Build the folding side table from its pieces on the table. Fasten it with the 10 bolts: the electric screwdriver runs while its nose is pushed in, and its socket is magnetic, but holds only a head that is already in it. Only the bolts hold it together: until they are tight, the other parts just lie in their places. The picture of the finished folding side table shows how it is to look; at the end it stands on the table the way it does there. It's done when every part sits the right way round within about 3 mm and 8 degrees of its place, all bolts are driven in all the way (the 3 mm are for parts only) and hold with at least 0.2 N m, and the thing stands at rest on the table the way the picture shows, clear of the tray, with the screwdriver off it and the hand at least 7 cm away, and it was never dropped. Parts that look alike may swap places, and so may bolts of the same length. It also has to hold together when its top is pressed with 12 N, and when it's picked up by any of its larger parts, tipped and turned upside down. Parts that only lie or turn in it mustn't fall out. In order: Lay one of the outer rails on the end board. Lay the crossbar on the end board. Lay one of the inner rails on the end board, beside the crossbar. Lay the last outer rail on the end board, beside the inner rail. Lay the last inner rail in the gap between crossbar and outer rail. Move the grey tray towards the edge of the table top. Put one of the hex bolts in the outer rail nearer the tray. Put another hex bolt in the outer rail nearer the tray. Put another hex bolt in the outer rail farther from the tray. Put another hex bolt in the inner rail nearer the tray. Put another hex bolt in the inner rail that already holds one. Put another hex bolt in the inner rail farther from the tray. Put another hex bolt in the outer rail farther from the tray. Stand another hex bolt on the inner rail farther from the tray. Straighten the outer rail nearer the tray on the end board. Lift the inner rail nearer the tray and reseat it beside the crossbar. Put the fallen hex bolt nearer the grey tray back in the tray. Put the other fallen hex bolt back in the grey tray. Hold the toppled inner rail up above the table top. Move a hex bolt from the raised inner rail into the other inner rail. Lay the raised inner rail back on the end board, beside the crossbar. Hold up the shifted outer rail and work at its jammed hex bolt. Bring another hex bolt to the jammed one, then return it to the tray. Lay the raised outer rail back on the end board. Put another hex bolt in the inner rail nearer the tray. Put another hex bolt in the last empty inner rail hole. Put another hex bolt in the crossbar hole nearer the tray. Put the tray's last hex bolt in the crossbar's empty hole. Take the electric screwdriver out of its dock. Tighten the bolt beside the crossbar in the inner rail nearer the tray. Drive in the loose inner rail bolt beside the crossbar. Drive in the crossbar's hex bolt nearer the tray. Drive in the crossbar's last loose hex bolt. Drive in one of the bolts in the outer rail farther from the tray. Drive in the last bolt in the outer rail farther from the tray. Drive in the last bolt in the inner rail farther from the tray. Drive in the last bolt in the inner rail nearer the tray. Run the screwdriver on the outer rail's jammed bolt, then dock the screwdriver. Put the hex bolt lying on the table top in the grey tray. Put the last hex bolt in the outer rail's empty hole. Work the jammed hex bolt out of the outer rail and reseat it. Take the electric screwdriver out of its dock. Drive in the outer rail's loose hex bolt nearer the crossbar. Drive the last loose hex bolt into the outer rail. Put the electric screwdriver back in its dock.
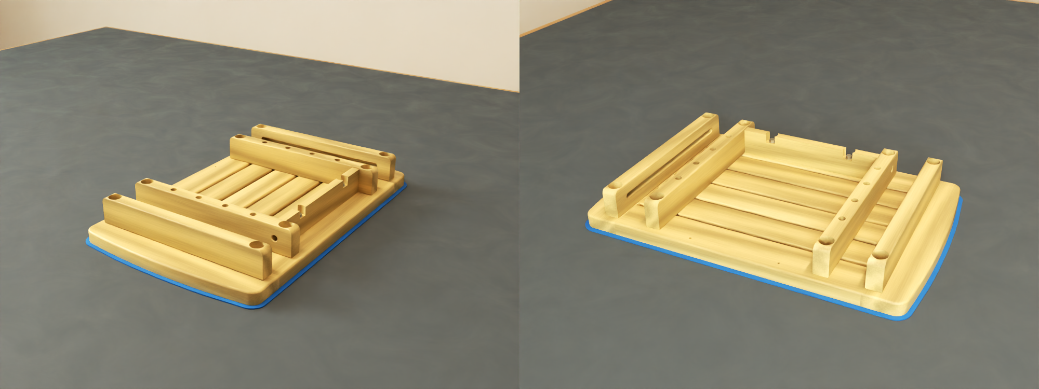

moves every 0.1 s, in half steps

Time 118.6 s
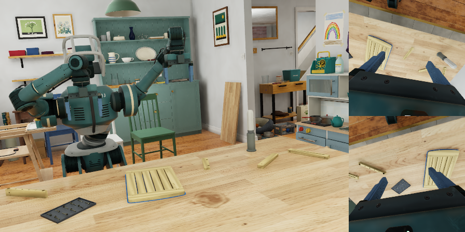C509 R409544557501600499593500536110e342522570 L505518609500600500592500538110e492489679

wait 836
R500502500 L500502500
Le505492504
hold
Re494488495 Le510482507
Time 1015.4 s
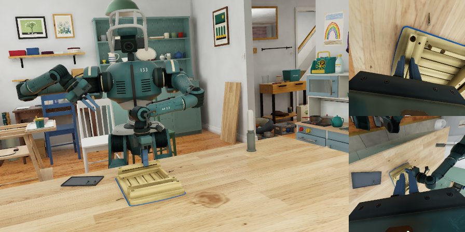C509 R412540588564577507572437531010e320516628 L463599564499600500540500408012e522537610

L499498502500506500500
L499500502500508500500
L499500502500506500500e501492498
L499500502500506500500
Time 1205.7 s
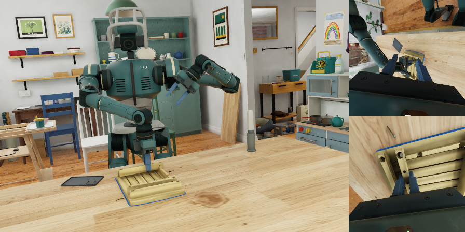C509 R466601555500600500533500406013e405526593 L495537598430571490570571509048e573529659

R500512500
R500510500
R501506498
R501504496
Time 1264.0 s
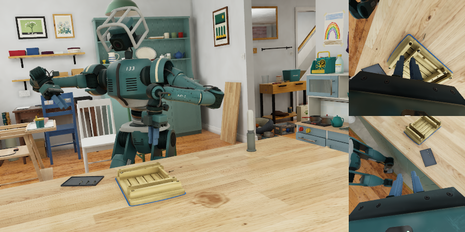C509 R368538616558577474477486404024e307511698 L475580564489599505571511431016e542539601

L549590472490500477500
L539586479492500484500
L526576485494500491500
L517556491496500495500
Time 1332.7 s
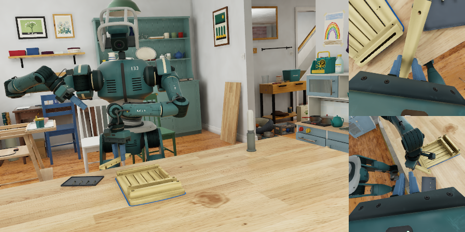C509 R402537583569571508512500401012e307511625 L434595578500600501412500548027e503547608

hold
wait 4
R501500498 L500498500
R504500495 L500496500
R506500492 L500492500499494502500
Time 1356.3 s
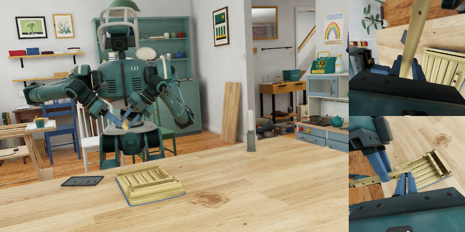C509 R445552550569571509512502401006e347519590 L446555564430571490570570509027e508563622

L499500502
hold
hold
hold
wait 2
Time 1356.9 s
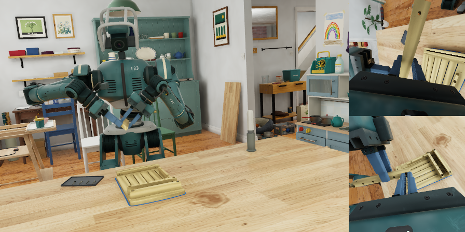C509 R444552550569571509512501401006e347519590 L446555564430571491570570509027e508563622

R498498499
hold
R500500500500500500500 L500500500
hold
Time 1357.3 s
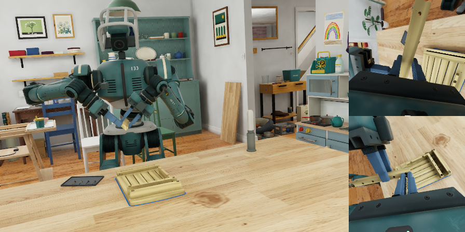C509 R444552550569572509512501401006e346518590 L446555564430571491570571509027e508563622

hold
hold
hold
hold
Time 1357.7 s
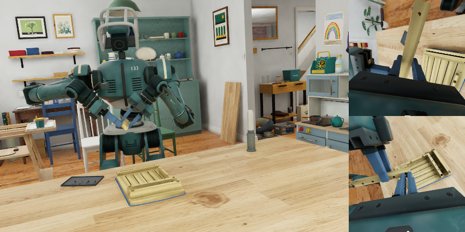C509 R444552550569572508511500401006e347518590 L446555564430571492571570509027e508563622

hold
hold
hold
hold
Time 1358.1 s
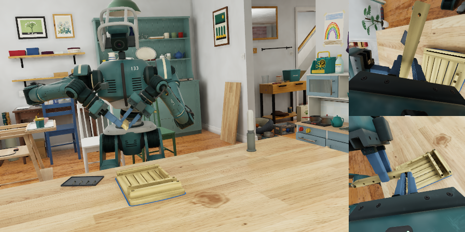C509 R444552550569571509512501401006e347519590 L446555564430571491570570509027e508564622

hold
hold
hold
hold
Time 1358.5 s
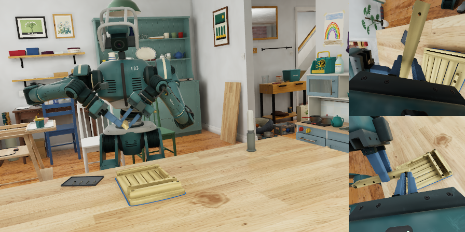C509 R444552550569571510513502401006e347519590 L446555564430571490571570509026e508564622

hold
hold
hold
hold
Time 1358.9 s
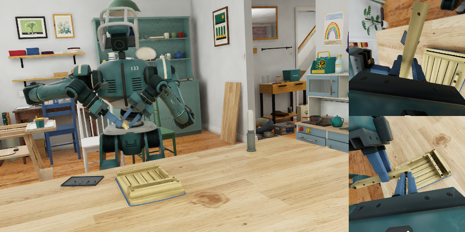C509 R444552550569572509512501401006e347518590 L446555564430571491570570509027e508563622

R500500500500500500500
hold
hold
hold
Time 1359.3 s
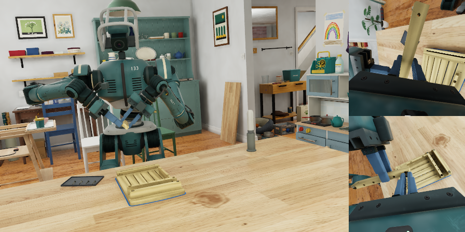C509 R445552550569572508512500401006e347518590 L446555564430571492570570509027e508563622

hold
hold
hold
hold
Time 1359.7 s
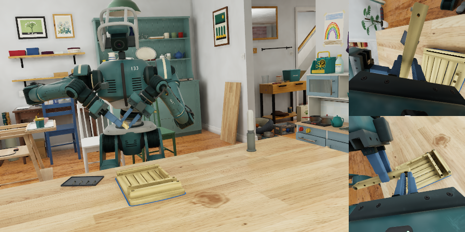C509 R444552550569571509512501401006e347518590 L446555564430571491570570509027e508563622

R499500502
hold
hold
hold
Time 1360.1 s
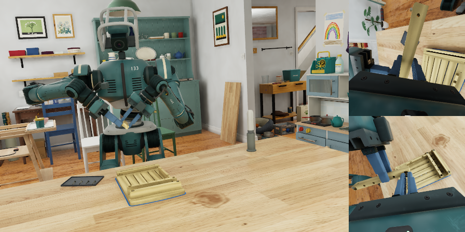C509 R444552550569571508511500401006e346518590 L446555564430571492570570509027e508563622

hold
hold
hold
hold
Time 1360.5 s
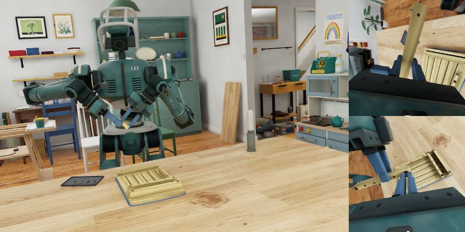C509 R444552550569571509512501401006e347518590 L446555564430571491571570509026e508563622

hold
hold
hold
hold
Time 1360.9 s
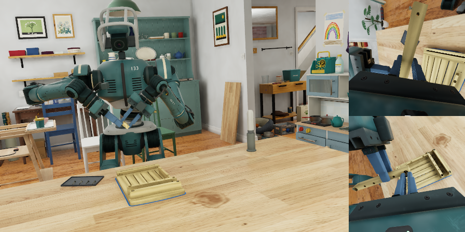C509 R444552550569572509512501401006e347518590 L446555564430571491570571509027e508563622

hold
hold
hold
hold
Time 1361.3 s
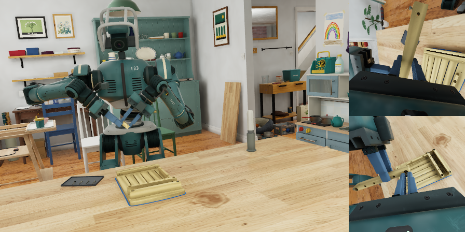C509 R444552550569572509512501401006e347518590 L446555564430571491570571509027e508563622

hold
hold
R498500499503498500500
L502500501500500500500
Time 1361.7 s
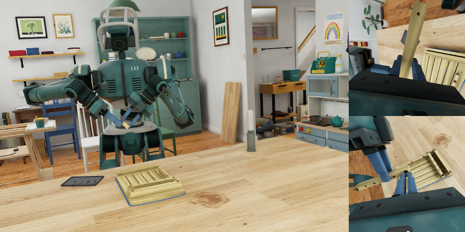C509 R444552550569571510512502401006e347519590 L446555564430571490570570509027e508563622

hold
L502500501
hold
hold
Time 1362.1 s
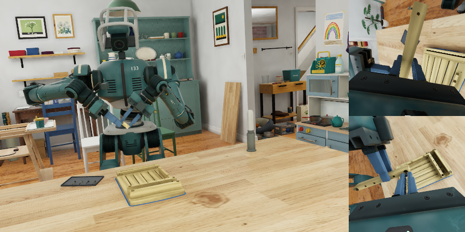C509 R444552550569572510512501401006e347519590 L446555564430571490570570509027e508564622

hold
hold
hold
hold
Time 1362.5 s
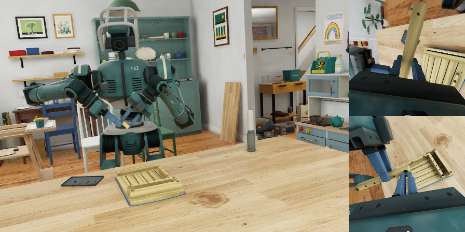C509 R444552550569571510513502401006e347519590 L446555564430571490570571509027e508564622

hold
hold
R501500498
R501500498497504500500
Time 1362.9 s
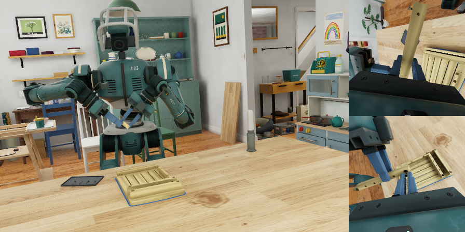C509 R444552550569571510513502401006e347519590 L446555564430571490570571509027e508564622

hold
hold
hold
hold
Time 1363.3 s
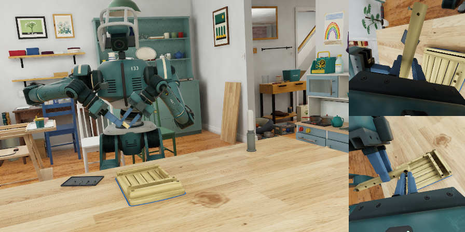C509 R444552550570571509512501401006e347519590 L446555564430571490570570509027e508564622

hold
hold
hold
hold
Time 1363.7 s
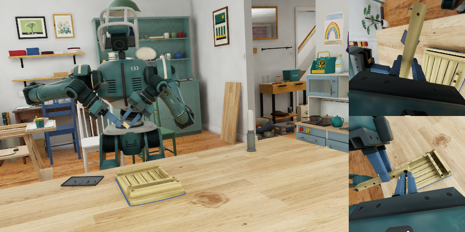C509 R444552550569571509512501401006e347518590 L446555564430571490570570509027e508563622

hold
hold
hold
R500498500500500500500
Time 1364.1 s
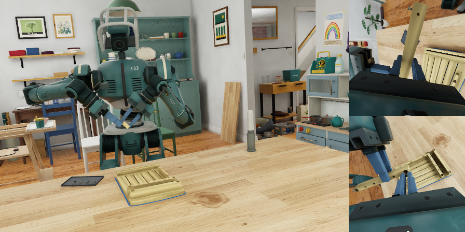C509 R444552550569571509512501401006e347518590 L446555564430571490570570509027e508564622

hold
hold
hold
hold
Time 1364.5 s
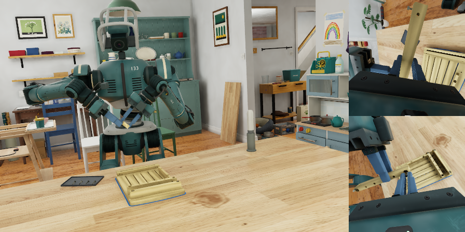C509 R444552550570571509512501401006e347519590 L446555564430571490570570509027e508564622

hold
R498500499
hold
hold
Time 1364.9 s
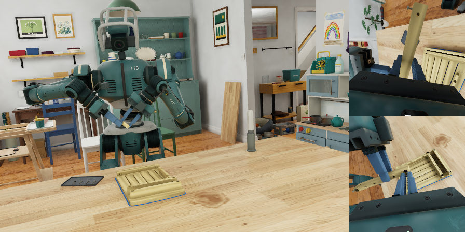C509 R444552550569571509512501401006e347518590 L446555564430571491570570509027e508563622

hold
hold
hold
hold
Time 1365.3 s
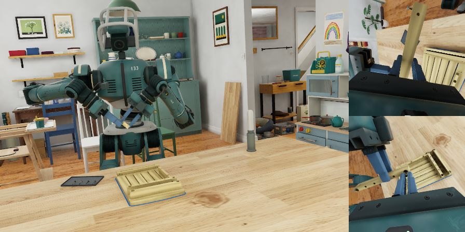C509 R444552550569571509512501401006e347519590 L446555564430571490570570509027e508564622

hold
hold
hold
hold
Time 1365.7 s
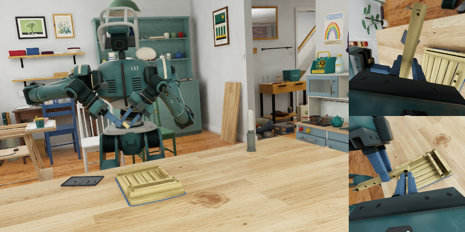C509 R444552550569571509512501401006e347519590 L446555564430571490570570509027e508564622

hold
hold
hold
hold
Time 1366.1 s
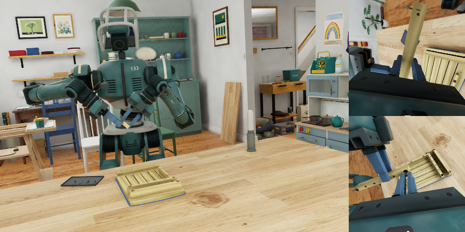C509 R444552550569571509512501401006e347518590 L446555564430571490570570509027e508563622

hold
hold
hold
hold
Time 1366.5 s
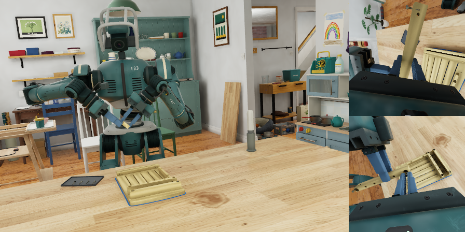C509 R444552550569571509512501401006e347519590 L446555564430571490570570509027e508564622

hold
hold
hold
hold
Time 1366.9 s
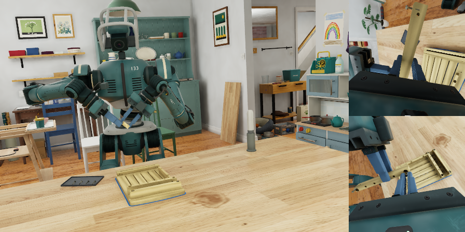C509 R444552550570571509512501401006e347519590 L446555564430571490570570509027e508564622

hold
hold
hold
hold
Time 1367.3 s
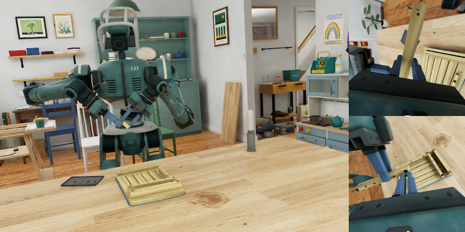C509 R444552550569571509512501401006e347518590 L446555564430571490570570509027e508564622

hold
hold
hold
hold
